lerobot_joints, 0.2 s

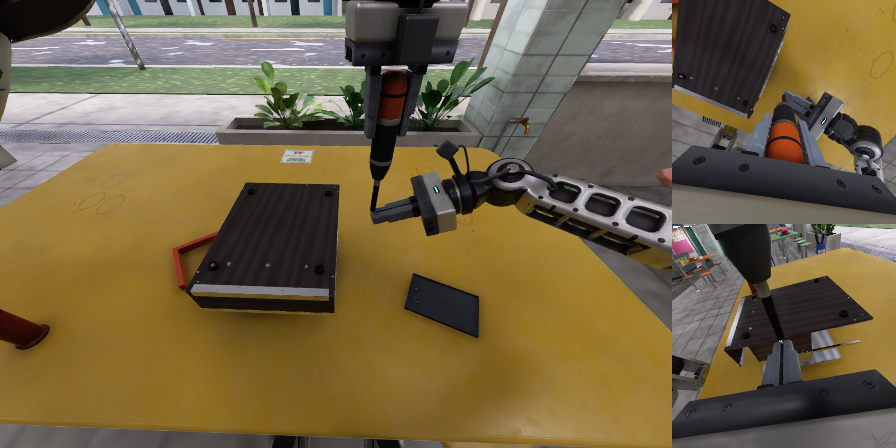R joints 62 58 -71 106 -47 46 -68, 431 -79 193, 4 92 -39, 100 -5 0, 2. L joints 123 -3 -96 63 -58 98 -103, 431 -68 359, 1 0 -100, 18 -98 0, 34. Torso joints 366. Base. Head 0 45. Camera 121 0 482, 71 0 -71, 0 -100 0
{"right_j1.pos": 62.4, "right_j2.pos": 57.8, "right_j3.pos": -71.5, "right_j4.pos": 105.9, "right_j5.pos": -46.8, "right_j6.pos": 45.7, "right_j7.pos": -67.7, "right_grip.pos": 2, "left_j1.pos": 122.5, "left_j2.pos": -3.3, "left_j3.pos": -96.0, "left_j4.pos": 62.7, "left_j5.pos": -58.2, "left_j6.pos": 98.2, "left_j7.pos": -103.2, "left_grip.pos": 31, "t1.pos": 366.4, "forward.pos": 0.0, "left.pos": 0.0, "turn_left.pos": 0.0, "pan.pos": 0.0, "tilt.pos": 45.1}

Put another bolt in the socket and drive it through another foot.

{"right_j1.pos": 62.9, "right_j2.pos": 58.0, "right_j3.pos": -71.4, "right_j4.pos": 106.0, "right_j5.pos": -47.0, "right_j6.pos": 45.9, "right_j7.pos": -67.2, "right_grip.pos": 0, "left_j1.pos": 124.2, "left_j2.pos": -3.3, "left_j3.pos": -98.3, "left_j4.pos": 62.8, "left_j5.pos": -55.6, "left_j6.pos": 96.8, "left_j7.pos": -90.6, "left_grip.pos": 22, "t1.pos": 364.7, "forward.pos": 0.1, "left.pos": 0.0, "turn_left.pos": 0.0, "pan.pos": 0.2, "tilt.pos": 45.1}
